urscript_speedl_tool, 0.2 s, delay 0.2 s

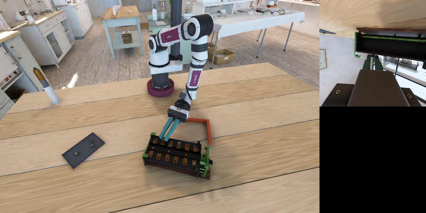R -2 453 337, -51 17 -85, 86 0 -51, 11. Camera 539, -3 66 75, 100 4 0

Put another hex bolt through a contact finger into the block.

speedl(in_tool([0.004, 0.000, -0.001, 0.00, 0.00, 0.00]), a=5)
rq_move(255)
